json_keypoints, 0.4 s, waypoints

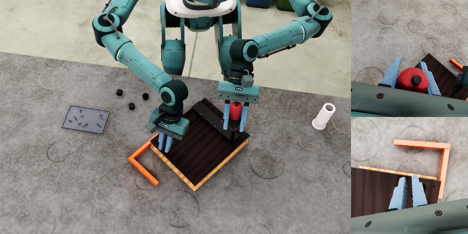R 631 -218 844, 29 -17 -94, -53 -85 -1, 11. L 656 -23 978, 72 -17 -67, -30 -95 -7, 34. Base. Camera 1154 -239 1830, -54 6 -84, 10 100 0
{"right": {"points": [596.8, -197.7, 957.5, 639.4, -204.7, 844.5, 623.0, -231.0, 844.2]}, "left": {"points": [569.5, -2.3, 1058.4, 648.0, -48.6, 975.8, 664.0, 2.4, 979.9]}, "base": [0.0, 0.0, 0.000]}

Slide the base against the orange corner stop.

{"right": {"points": [591.1, -174.7, 955.9, 650.6, -158.8, 851.7, 646.2, -189.3, 849.1]}, "left": {"points": [570.0, -3.6, 1055.2, 652.4, -38.9, 974.0, 661.2, -10.6, 976.1]}, "base": [-0.1, 0.0, 0.000]}
